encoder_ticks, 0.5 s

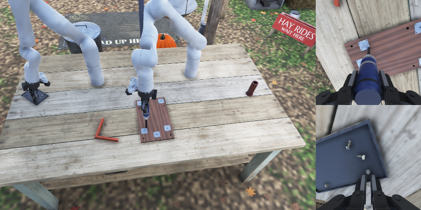R joints -74 34 0 133 35 -7 157, 195 -712 794, 16 -29 -95, 88 48 0, 7. L joints 67 46 55 69 -36 81 -89, 489 -42 975, 1 0 -100, -96 29 -1, 34. Camera 1171 -114 1844, -61 12 -78, 15 99 3
1212,2439,2050,3562,2449,1966,3832,7,2808,2575,2671,2835,1634,2970,1031,34

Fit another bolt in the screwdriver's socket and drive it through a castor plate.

1221,2450,2064,3563,2446,1951,3834,8,2814,2582,2687,2836,1621,2975,1039,0
